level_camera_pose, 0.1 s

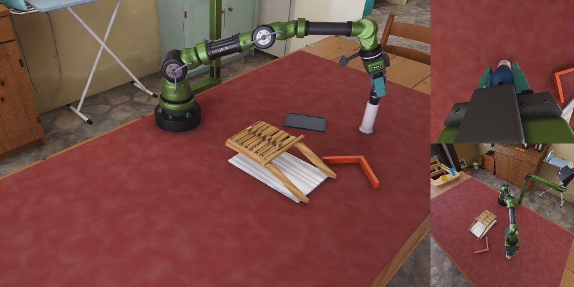R 552 607 1174, 39 92 -4, -8 -1 -100, 40. Camera 771, 0 58 82, 100 -1 0
R638652544539592496492499400040

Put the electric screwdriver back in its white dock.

R639652543540591495492498400064
